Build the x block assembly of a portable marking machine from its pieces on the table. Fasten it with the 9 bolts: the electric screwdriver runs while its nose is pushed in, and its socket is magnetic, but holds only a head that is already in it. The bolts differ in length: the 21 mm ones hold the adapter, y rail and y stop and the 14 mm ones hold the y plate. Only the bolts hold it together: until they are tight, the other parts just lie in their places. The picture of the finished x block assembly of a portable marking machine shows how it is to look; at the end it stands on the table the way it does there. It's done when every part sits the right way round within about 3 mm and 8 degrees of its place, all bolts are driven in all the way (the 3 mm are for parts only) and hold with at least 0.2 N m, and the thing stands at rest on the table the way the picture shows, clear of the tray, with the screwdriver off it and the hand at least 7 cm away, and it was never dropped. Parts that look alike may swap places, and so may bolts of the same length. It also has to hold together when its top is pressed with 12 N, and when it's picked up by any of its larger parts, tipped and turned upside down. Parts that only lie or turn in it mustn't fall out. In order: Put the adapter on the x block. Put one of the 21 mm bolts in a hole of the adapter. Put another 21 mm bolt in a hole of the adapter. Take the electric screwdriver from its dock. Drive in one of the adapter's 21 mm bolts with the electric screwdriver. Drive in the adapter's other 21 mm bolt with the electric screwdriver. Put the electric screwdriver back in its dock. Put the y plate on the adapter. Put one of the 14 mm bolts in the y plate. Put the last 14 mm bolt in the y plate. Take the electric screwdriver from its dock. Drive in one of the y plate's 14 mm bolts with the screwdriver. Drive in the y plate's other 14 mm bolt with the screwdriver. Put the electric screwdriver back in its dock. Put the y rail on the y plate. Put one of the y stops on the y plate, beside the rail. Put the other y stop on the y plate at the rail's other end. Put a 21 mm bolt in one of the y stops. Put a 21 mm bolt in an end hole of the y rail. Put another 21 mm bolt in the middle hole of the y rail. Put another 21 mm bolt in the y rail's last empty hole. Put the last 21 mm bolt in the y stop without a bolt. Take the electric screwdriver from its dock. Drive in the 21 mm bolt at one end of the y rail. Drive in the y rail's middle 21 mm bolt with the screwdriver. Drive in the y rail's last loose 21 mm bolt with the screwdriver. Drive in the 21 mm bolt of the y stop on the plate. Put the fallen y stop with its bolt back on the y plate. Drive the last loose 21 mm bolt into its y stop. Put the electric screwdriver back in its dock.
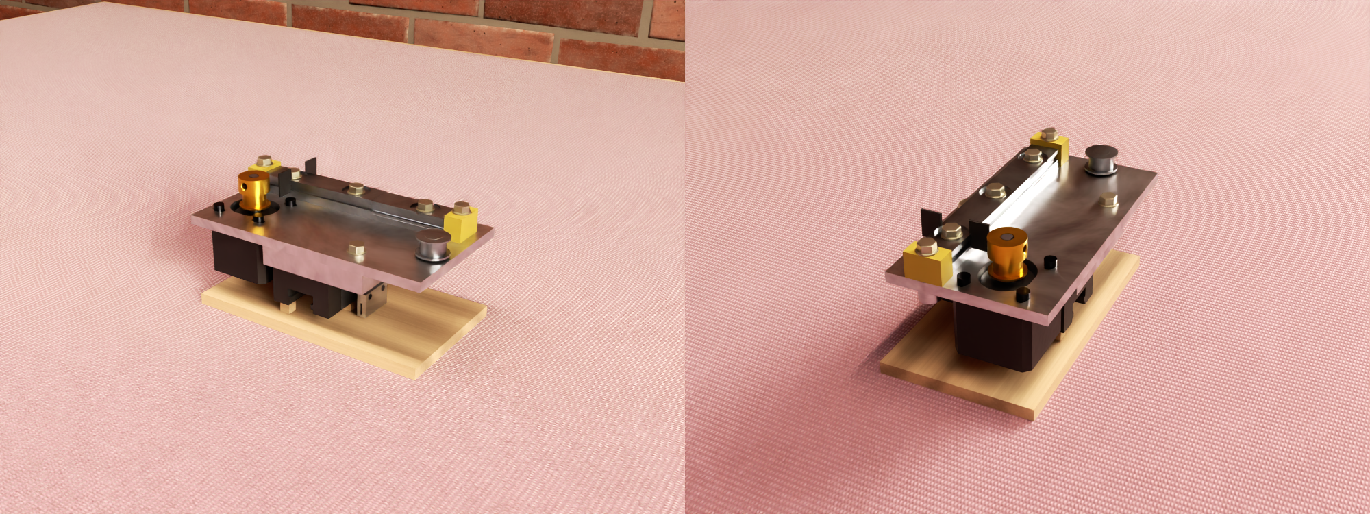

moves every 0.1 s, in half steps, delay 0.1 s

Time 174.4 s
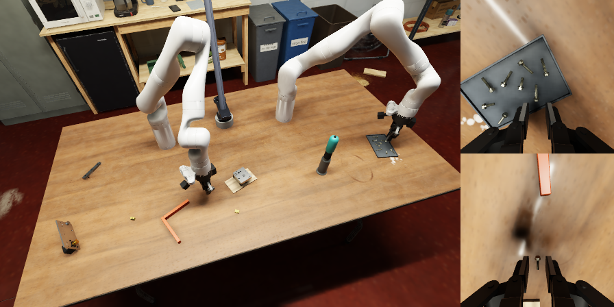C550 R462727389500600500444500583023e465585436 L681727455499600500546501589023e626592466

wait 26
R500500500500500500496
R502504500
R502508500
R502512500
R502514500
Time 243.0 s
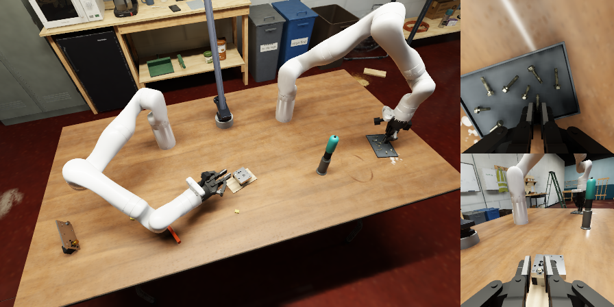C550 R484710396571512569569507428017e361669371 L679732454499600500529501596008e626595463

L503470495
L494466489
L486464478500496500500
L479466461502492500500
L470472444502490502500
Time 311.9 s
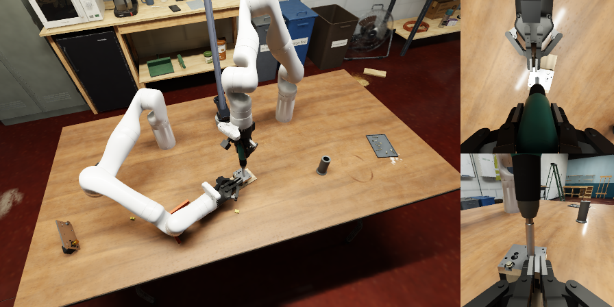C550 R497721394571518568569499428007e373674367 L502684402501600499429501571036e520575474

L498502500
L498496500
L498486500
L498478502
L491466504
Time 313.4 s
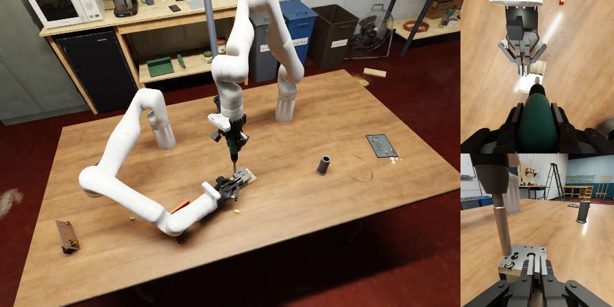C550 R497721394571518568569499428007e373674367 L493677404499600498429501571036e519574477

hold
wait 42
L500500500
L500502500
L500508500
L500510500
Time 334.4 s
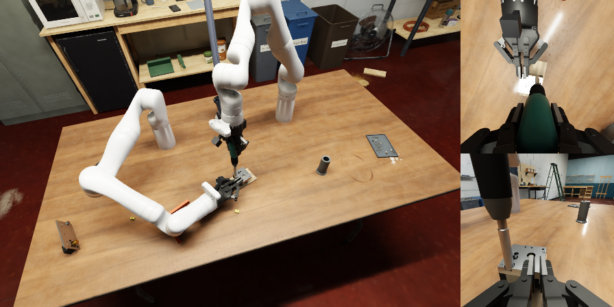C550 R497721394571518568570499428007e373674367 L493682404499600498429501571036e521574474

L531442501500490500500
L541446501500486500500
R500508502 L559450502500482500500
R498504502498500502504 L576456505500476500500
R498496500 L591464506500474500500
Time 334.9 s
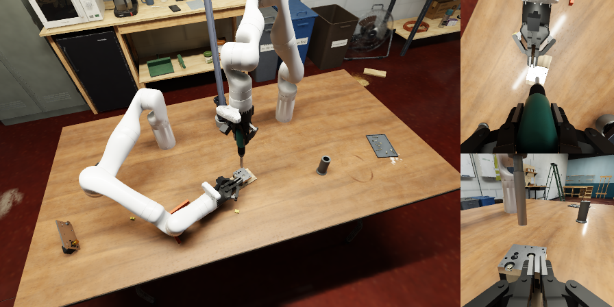C550 R497721394571518568569499428007e373674367 L502667405499600498423501564036e528570479

R496486499 L593468508502472500500
R493472495 L591470508502472500500
R488464492 L591470508500472500500
R484460489 L593470508500472500500
R475458484500502502511 L595474509500470498500
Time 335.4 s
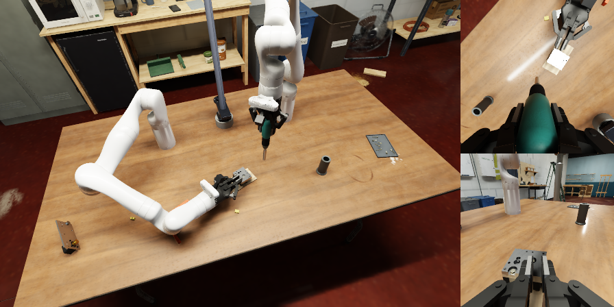C550 R495716393571519568569499428011e372670367 L526659407499600498409500542036e539565485

R462458482499506504500 L594480505500470498500
R446460481497510507500 L594486505500472500500
R432466482496516509500 L595492507502472500500
R423472479494520511500 L593492510500470500500
R415476479494520513500 L593496508500470500500
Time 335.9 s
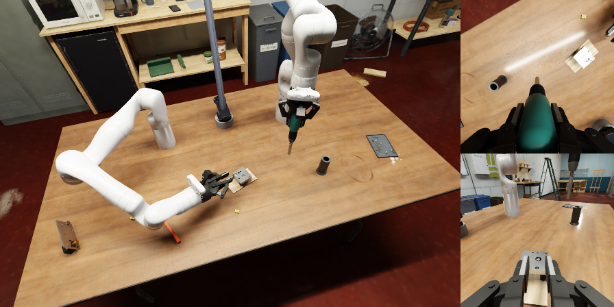C550 R484706389575524562564501423022e359657372 L552655409500600498401501517036e547563488

R411474477493520516500 L595500507500470500500
R404478475495522517500 L595504509500472498500
R404482475495524517500 L596510511500472498500
R401486471497524517500 L589514510500474500500
R403486471497522519500 L578520506500476500500
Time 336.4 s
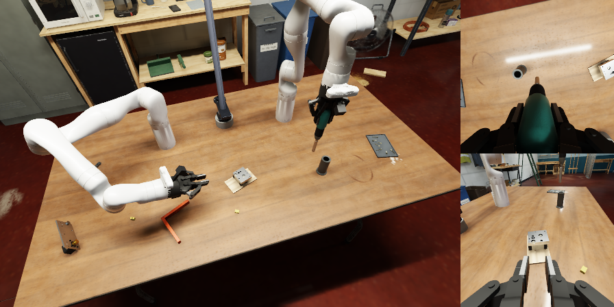C550 R460700382581538544546504411022e337637390 L577656412501600498401501490036e552562487

R401488471499522518500 L562526505500482498500
R401488471499524518500 L545530504500486498500
R402486473499524518500 L527528503
R404482475501522518500 L513524502
R406488472501524518500 L502516500
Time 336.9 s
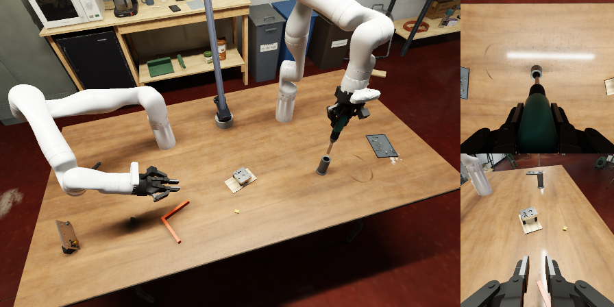C550 R434696375581552526525509404022e327619411 L592663414501600498403501475036e553564481

R406494472503524518500 L500510500
R408496476503522518500
R407496478506522519500
R403498479506524519500e504466542
R400498475507524517500
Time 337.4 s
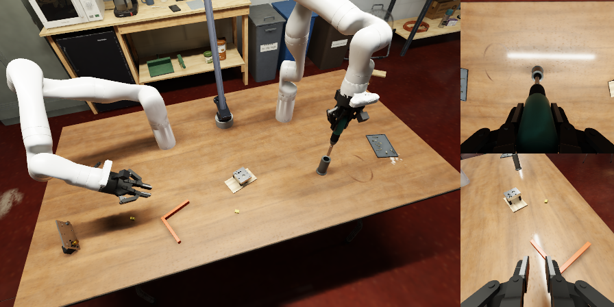C550 R409694368575565510502513401022e326606426 L592666414502600498403501475036e553564480

R398500476507524517500
R400502473507524517500
R400506473509524517500
R402506475511524516500
R407504478511522514500
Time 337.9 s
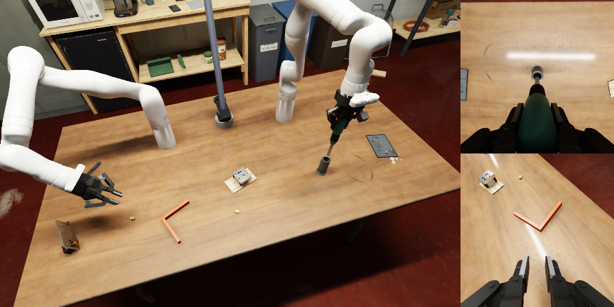C550 R382694361565576499477518404022e327600433 L592666414502600498403501475036e553564480

R407504478511522514500
R404508477513524514500
R404508475513524514500
R404512475515524514500
R404512475515524514500
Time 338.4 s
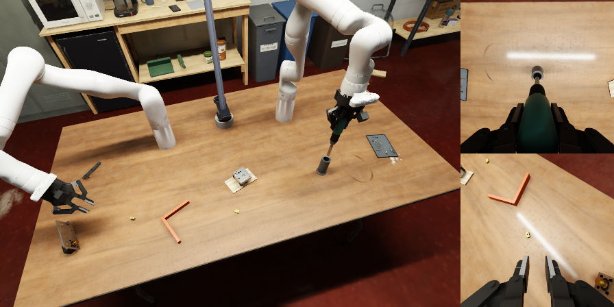C550 R357696355554584494454524414022e328600431 L592666414502600498403501475036e553564480

R402514475514522512500
R396516476514522512500
R401518479516522509500
R411520481516522507500
R430528482514518508500
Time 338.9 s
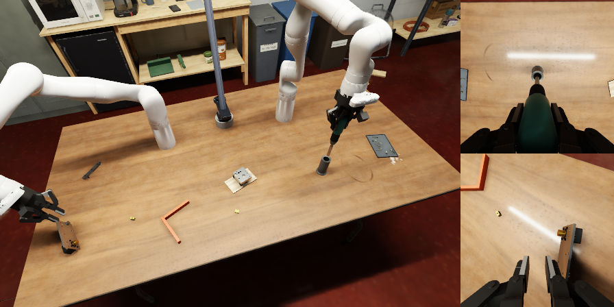C550 R331699348544589496435529430022e327608421 L592666414502600498403501475036e553564480

R452534482511514506500
R475534486507510503500
R490530492502506502500
R501522494500502502500
R506514497
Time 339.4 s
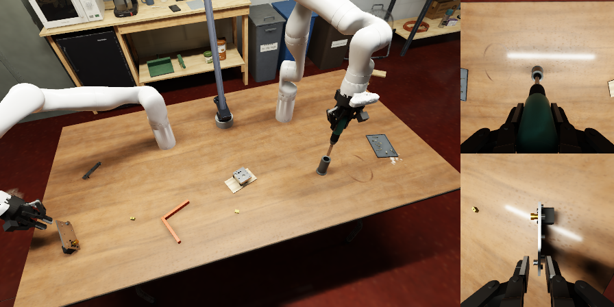C550 R319706345541591498426532441022e326619413 L592666414502600498403501475036e553564480

hold
hold
hold
hold
hold
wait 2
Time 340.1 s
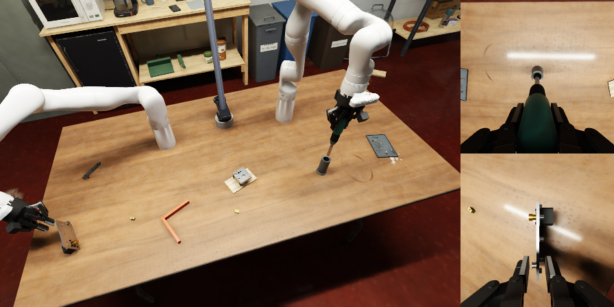C550 R320708344540592498426531441022e326619413 L592666414502600498403501475036e553564480

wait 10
L500502500
L500504500
L500508500
L500512500500498500500
L500518500
L500524500
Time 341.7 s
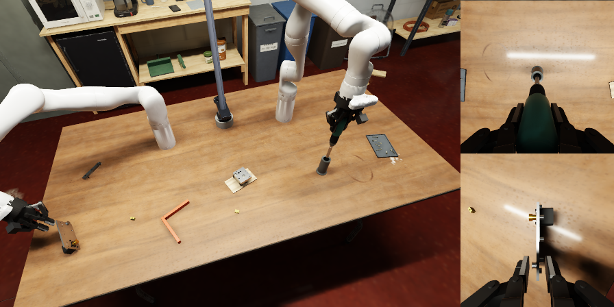C550 R320708344540592498426531441022e326619413 L592668414502600498403501474036e553564480

L500530500
L502536502e490508479
L502536500
L500538500
L500536500
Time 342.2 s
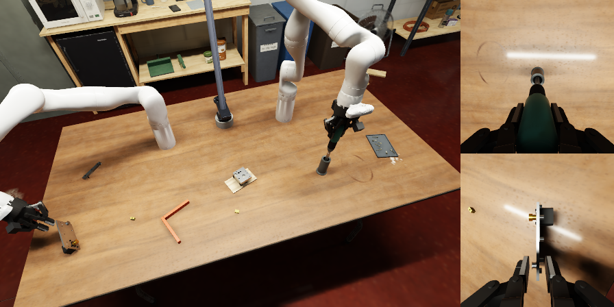C550 R320708344540592498426531441022e326619413 L593678414502600498403501474036e551566475

L502534502
L502532502
L500534500
L500530500
L500526500
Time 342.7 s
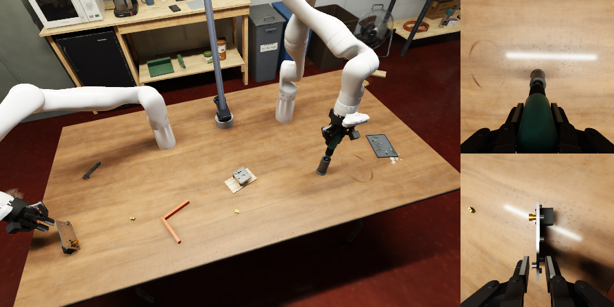C550 R320708344540592498426531441022e326619413 L593687414502600498403501474036e550568470

L500518498
L500510500
L500502500
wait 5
L500500500
hold
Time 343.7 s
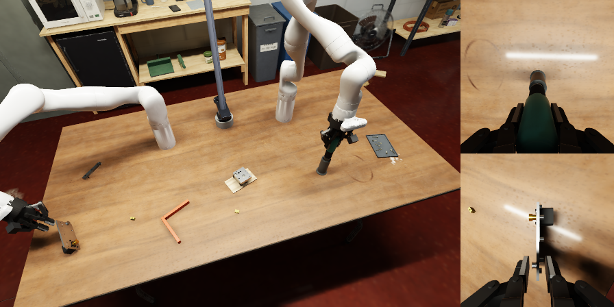C550 R320708344540592498426531441022e326619413 L593691414502600498403501474036e550569467

L498502500
L498504498
L498508498
L500506498
L502504498
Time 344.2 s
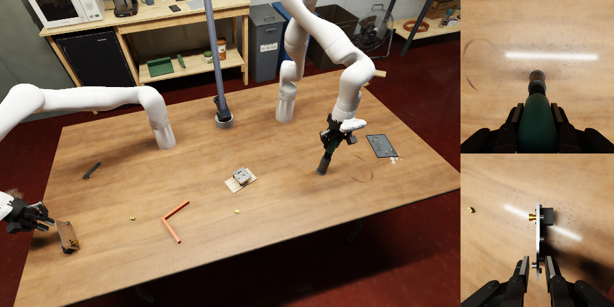C550 R320708344540592498426531441022e326619413 L592693414502600498403501474036e550569466

L500498500500500500500
hold
L500498500
hold
hold
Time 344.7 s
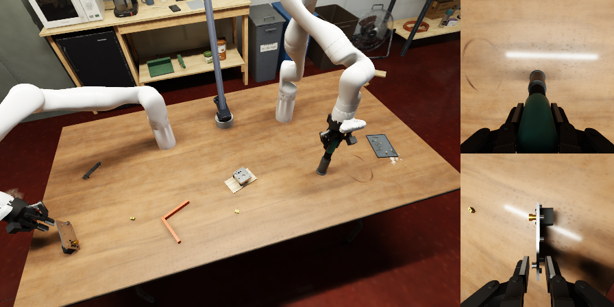C550 R320708344540592498426531441022e326619413 L592693414502600499403501474036e550570466

hold
hold
L500500500498500500526
hold
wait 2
L500500500
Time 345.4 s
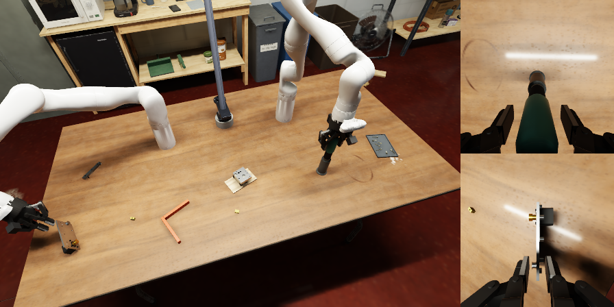C550 R320708344540592498426531441022e326619413 L592693413502600498403501474062e550569466

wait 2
L500498500
L500494500
L500476502
L500458502
L500442502
